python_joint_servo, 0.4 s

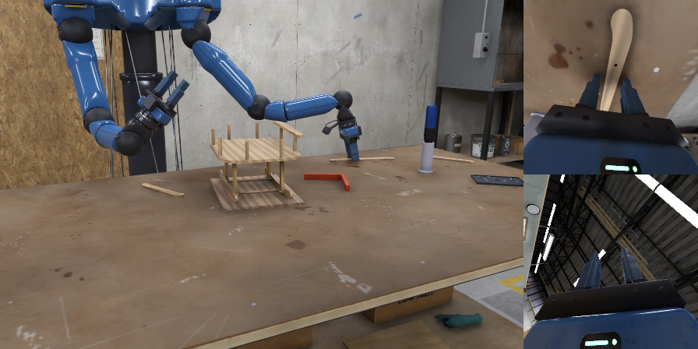R joints -19 31 63 141 -75 -53, 586 107 331, 0 65 76, -65 -58 49, 38. L joints 65 36 67 -4 -89 17, 323 778 17, 3 24 -97, -99 12 0, 38. Torso joints 568. Base. Camera 1872 25 406, -94 23 -26, 24 97 0
right.servo_j([-0.339, 0.539, 1.091, 2.459, -1.311, -0.926])
right.gripper.move(0.038)
left.servo_j([1.142, 0.628, 1.165, -0.064, -1.550, 0.300])
left.gripper.move(0.038)
torso.move(0.568)
base.move(0.000, 0.000, 0.000)

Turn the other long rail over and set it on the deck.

right.servo_j([-0.339, 0.540, 1.090, 2.459, -1.311, -0.927])
left.servo_j([1.142, 0.629, 1.163, -0.065, -1.547, 0.300])
left.gripper.move(0.000)
